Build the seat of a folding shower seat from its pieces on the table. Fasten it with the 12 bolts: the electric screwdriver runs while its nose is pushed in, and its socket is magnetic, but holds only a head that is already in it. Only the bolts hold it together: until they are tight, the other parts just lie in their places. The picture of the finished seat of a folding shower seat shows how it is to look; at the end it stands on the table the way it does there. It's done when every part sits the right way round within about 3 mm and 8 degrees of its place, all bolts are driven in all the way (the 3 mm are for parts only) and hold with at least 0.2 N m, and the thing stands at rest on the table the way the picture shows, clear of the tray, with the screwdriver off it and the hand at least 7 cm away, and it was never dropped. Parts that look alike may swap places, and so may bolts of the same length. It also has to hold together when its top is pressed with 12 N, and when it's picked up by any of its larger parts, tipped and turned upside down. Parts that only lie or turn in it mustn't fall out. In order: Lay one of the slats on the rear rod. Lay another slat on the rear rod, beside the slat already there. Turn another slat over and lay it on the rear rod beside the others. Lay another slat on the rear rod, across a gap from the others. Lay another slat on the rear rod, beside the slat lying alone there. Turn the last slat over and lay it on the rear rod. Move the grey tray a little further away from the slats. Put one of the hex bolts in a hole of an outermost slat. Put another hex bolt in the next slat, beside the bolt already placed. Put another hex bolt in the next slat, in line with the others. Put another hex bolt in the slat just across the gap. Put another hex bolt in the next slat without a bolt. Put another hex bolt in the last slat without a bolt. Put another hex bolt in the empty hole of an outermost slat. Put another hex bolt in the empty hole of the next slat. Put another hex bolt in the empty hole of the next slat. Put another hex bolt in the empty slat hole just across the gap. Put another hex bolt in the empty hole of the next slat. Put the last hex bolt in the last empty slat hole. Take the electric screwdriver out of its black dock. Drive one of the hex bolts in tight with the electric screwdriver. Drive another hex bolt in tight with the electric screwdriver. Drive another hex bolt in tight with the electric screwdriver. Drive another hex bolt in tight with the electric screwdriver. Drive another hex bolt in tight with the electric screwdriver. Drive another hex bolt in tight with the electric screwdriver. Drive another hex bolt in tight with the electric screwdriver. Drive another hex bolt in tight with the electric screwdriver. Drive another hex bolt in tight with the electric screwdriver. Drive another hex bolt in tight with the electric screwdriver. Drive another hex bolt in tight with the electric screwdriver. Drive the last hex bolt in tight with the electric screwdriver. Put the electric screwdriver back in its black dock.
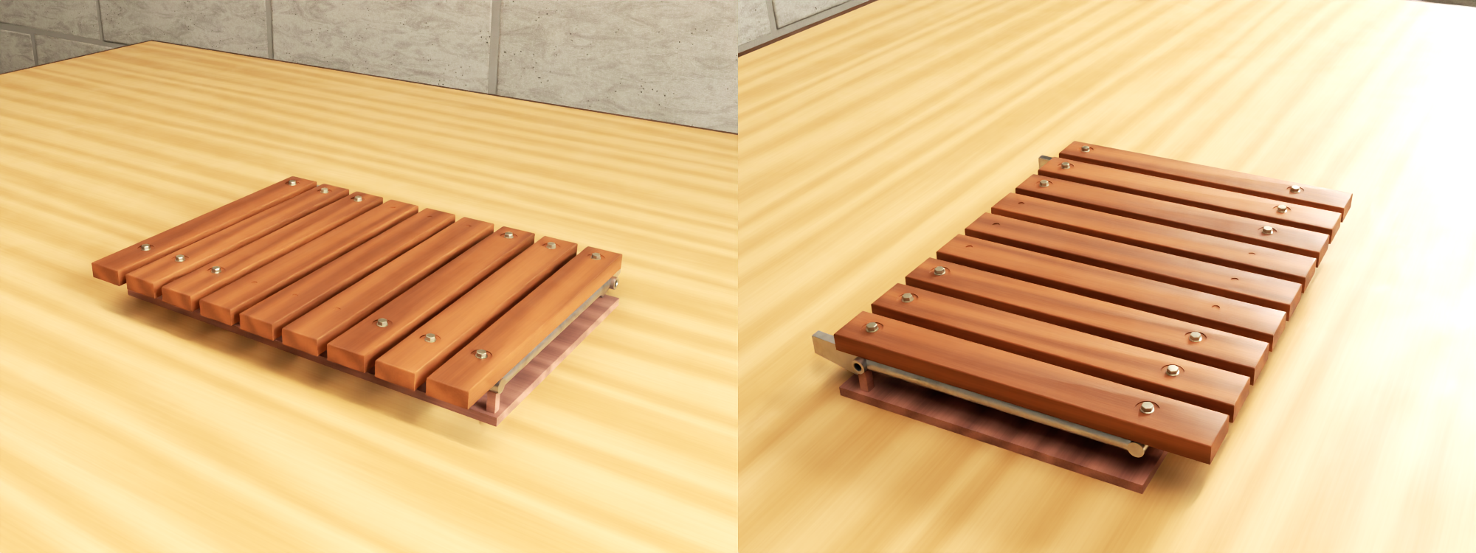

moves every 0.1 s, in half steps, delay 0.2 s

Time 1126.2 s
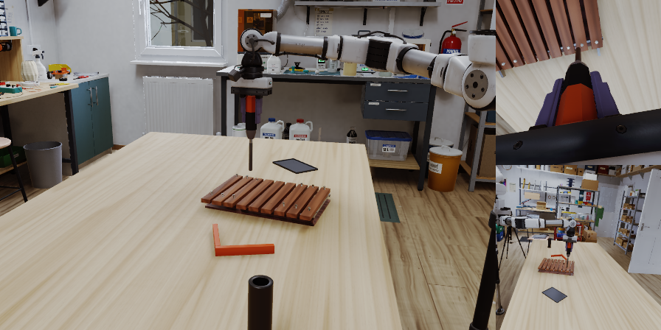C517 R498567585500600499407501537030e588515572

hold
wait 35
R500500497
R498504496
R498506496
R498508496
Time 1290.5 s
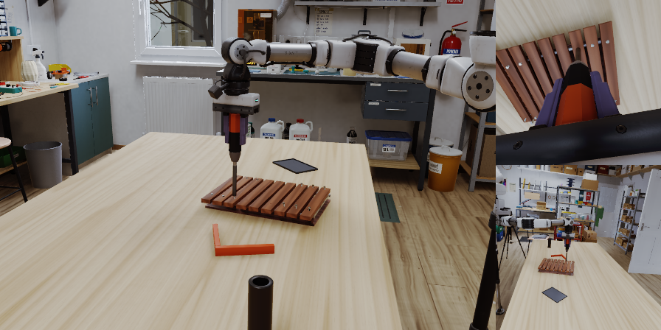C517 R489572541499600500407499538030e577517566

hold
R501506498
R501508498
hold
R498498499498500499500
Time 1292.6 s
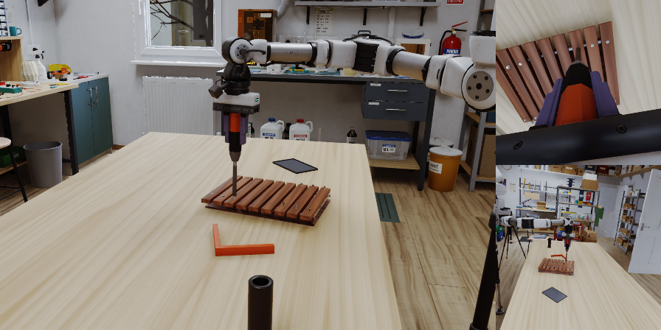C517 R489572541499600500407499538030e577517566

R501500498
R501500498
hold
hold
hold
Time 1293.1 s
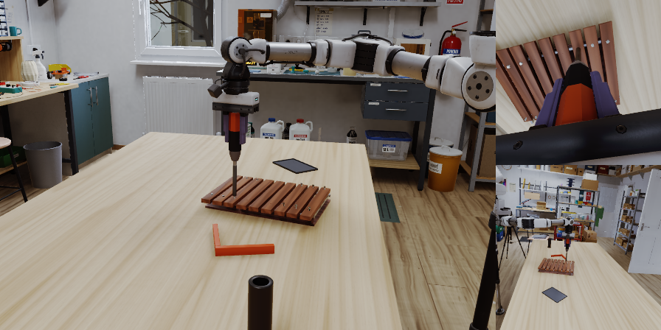C517 R489572541499600500407500538030e577517566

hold
hold
hold
hold
hold
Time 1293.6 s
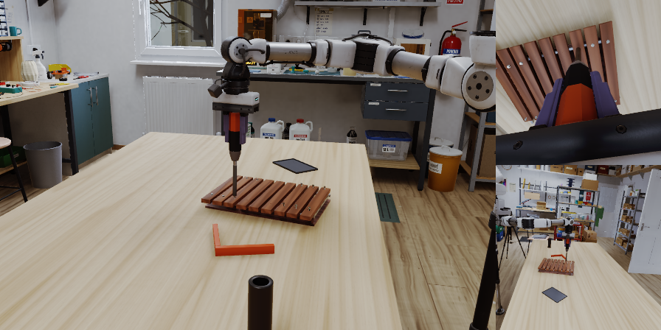C517 R489572541500600500407500538030e577517566

hold
hold
hold
hold
hold
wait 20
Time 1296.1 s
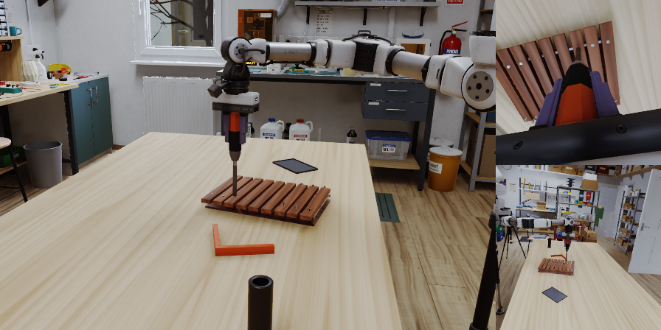C517 R489572541500600500407500538030e577517566

R502498501
R500498503
R499498504
R499498502
R498498499
R499498494
R501498496
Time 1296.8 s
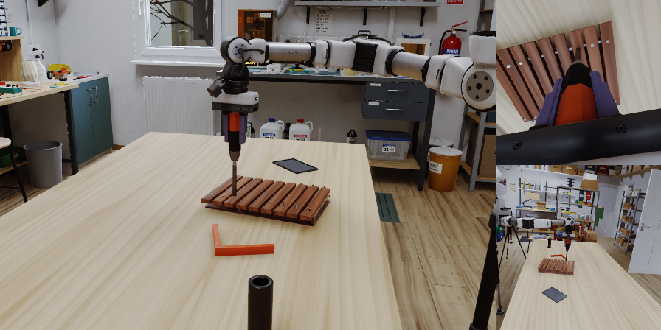C517 R489572541500600499407500538030e576517565

R504496498
R506496499
R504498501
R502498501
R499498502
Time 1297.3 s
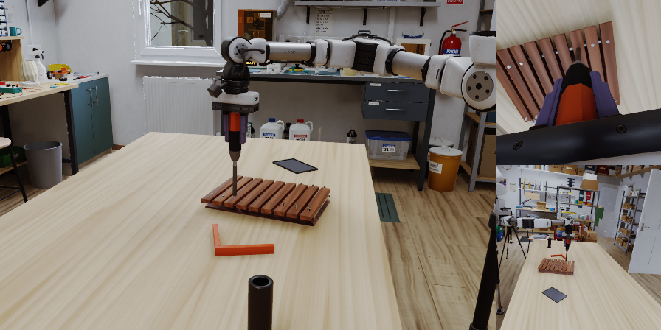C517 R489572541499600500407500538030e577517566

R497498500
R498498499
R501498498
R504498498
hold
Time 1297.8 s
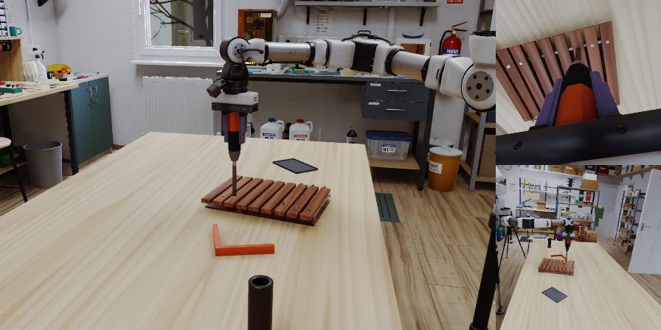C517 R489572541500600500407500538030e576517565

R503500500
hold
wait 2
R504500498
hold
hold
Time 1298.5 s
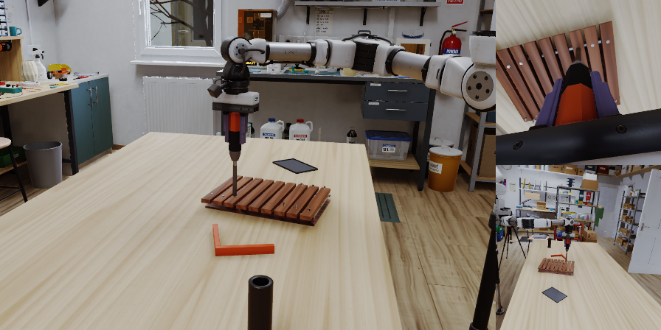C517 R489572541499600500407500538030e577517566

R501500498
hold
hold
hold
hold
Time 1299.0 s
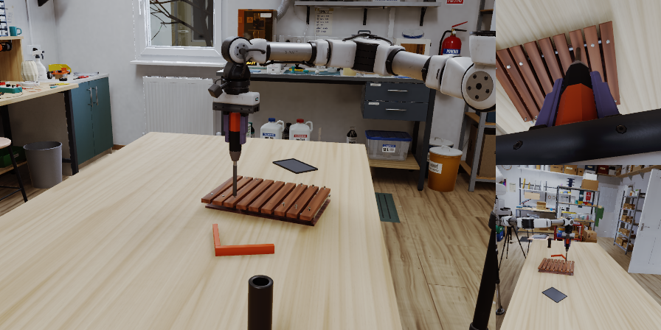C517 R489572541499600500407499538030e577517566

hold
hold
hold
hold
hold
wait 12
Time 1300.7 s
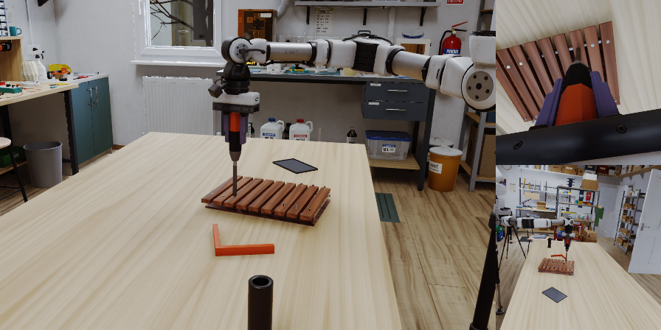C517 R489572541499600500407499538030e577517566

hold
hold
hold
hold
hold
hold
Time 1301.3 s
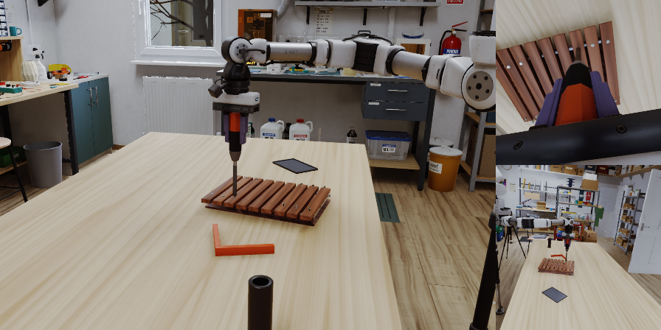C517 R489572541499600500407499538030e577517566

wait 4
R502500501
hold
R500502503
R499502504
R498500503
R496500499
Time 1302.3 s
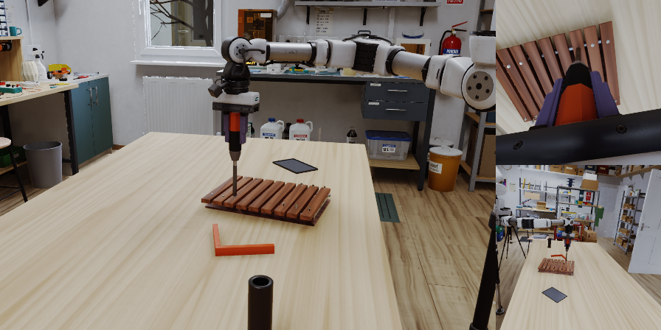C517 R489572542499600499407500538030e577517566

R498500496
R499500494
R504500495
R505500496
R506500499
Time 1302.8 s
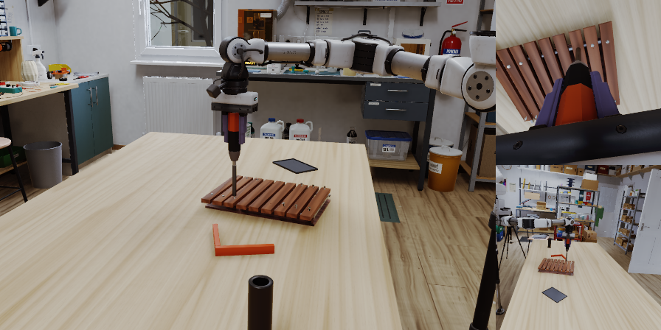C517 R489572541500600500407500538030e576516565

R503500502
R502500504
R499500504
R497500500
R498500496
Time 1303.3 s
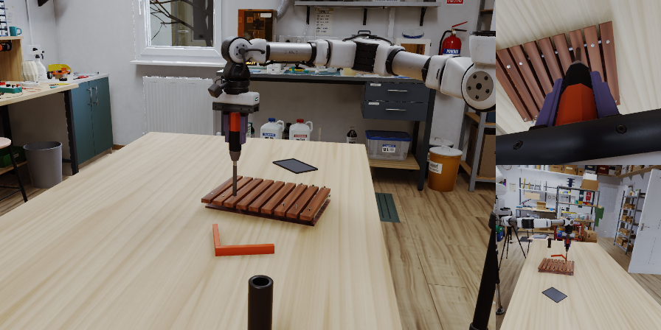C517 R489572542500600499407500538030e577517566

R501500496
R502500497
R503500500
R504500501
hold
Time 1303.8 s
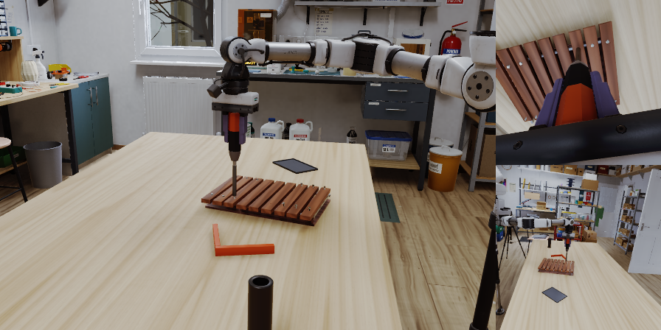C517 R489572541500600500407500538030e577517565

hold
hold
hold
R504500498
hold
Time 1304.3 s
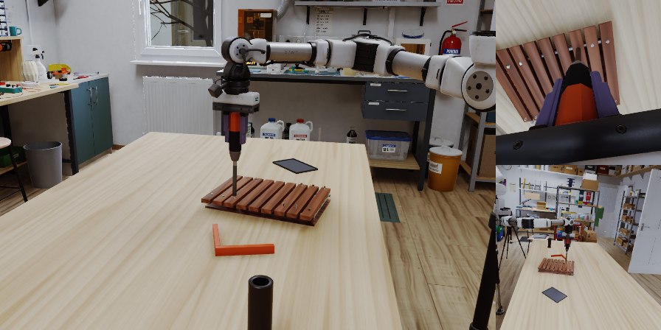C517 R489572541499600500407500538030e577517566

hold
hold
hold
hold
hold
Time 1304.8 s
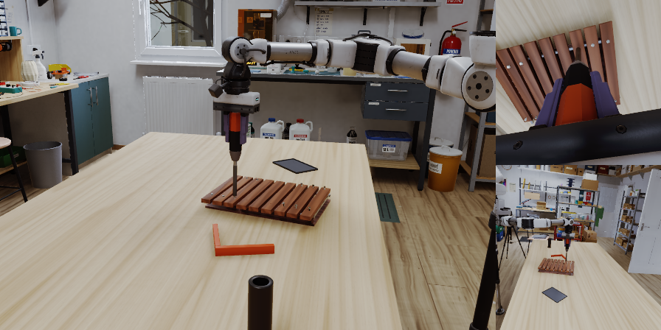C517 R490572541499600500407499538030e577517566

hold
hold
hold
hold
hold
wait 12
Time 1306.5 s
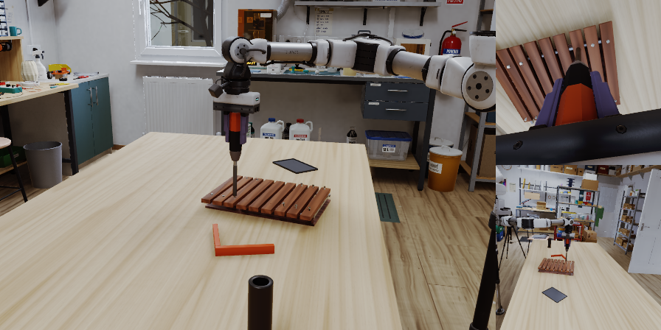C517 R490572541499600500407499538030e577517566

hold
hold
hold
hold
hold
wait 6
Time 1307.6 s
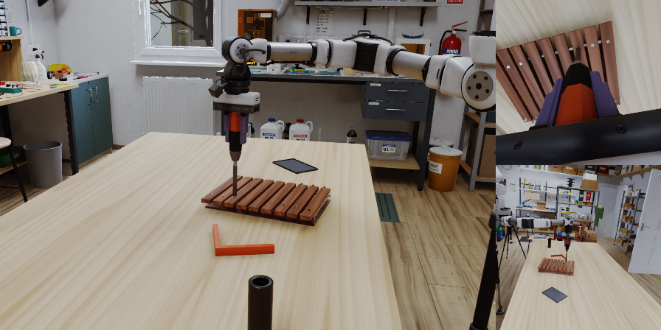C517 R490572541499600500407499538030e577517566

R502502501
hold
R503504500
R501506498
R501506498
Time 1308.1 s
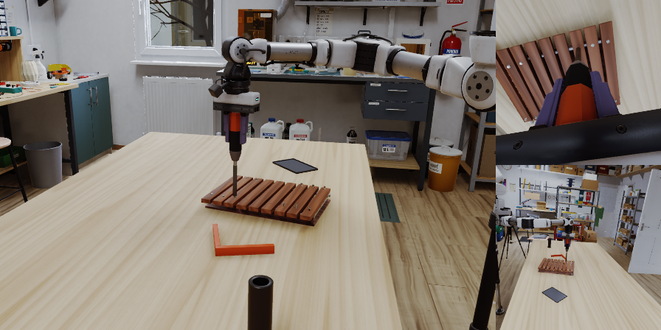C517 R490572541499600499407499538030e577517566

R501506498
hold
hold
R501506498
hold
hold
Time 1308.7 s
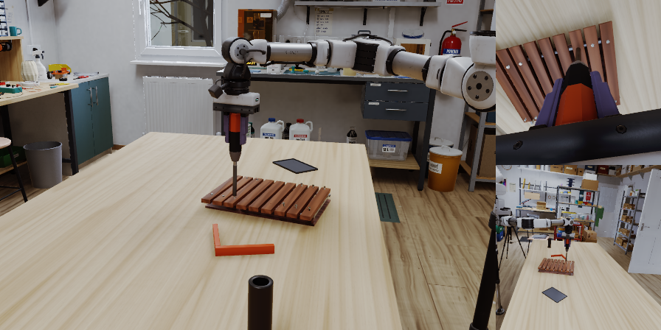C517 R489572541499600500407499538030e577517566

R501508498
hold
hold
hold
hold
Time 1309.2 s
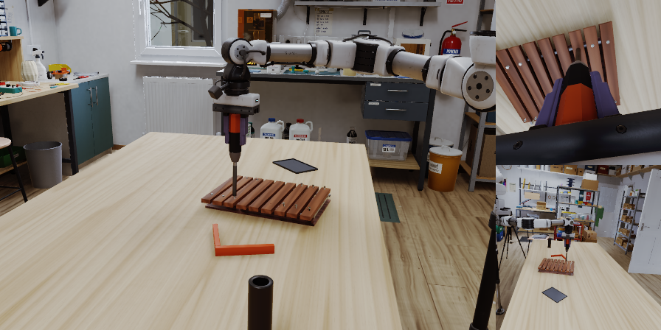C517 R489572541499600500407499538030e577517566

hold
R503508500
hold
hold
R501508498
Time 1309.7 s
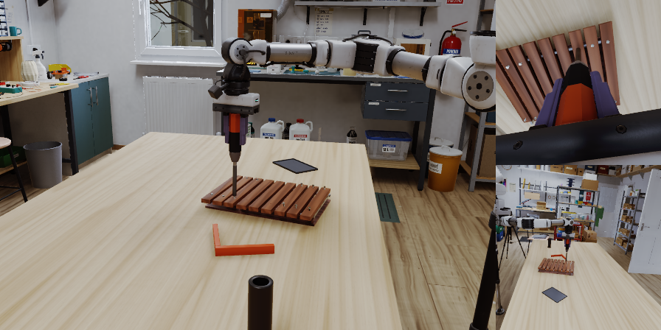C517 R489573541499600500407499538030e577517566

hold
hold
R503508500
hold
hold
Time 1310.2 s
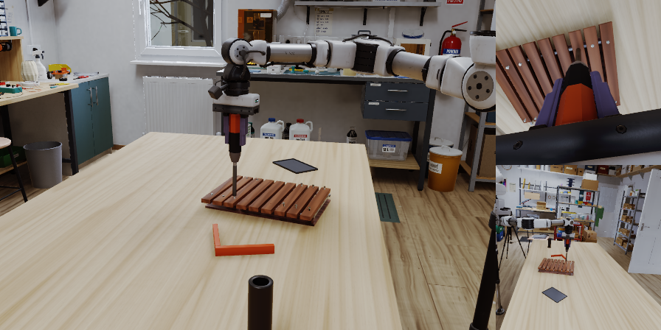C517 R489573541499600500407499538031e577517566

R500500500500500500500
R501500498500500497500
hold
hold
hold
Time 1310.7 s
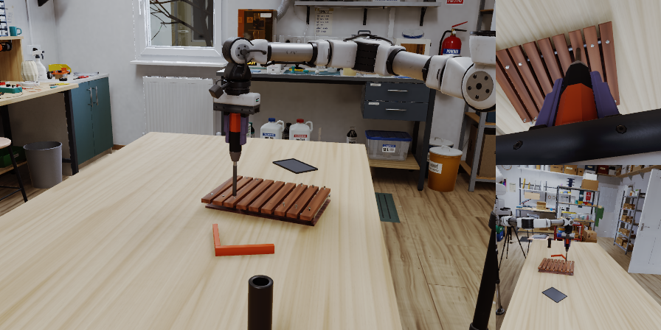C517 R489572541499600500407499538030e577517566

hold
hold
hold
hold
hold
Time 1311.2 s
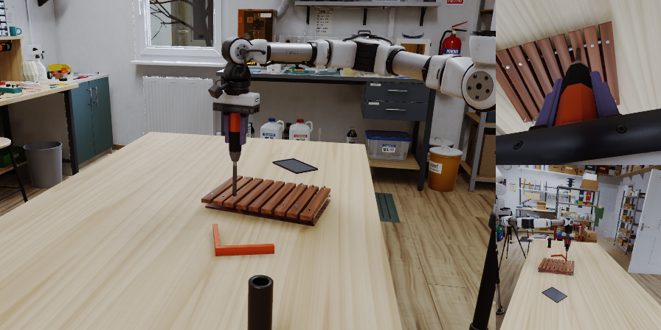C517 R489572541499600500407499538030e577517566

hold
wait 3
R503504500
R503502500498500496500
R503500500
R501500498
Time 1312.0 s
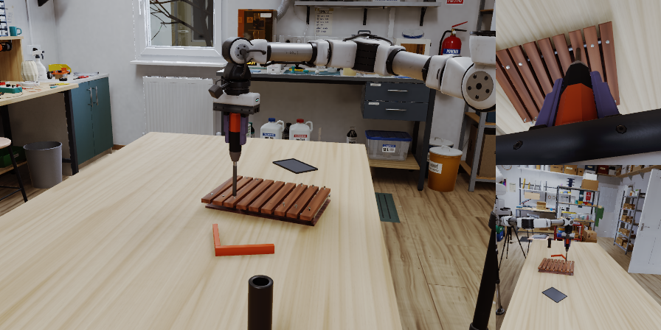C517 R489572541499600500407499538030e577517566

R501500498
hold
hold
hold
hold
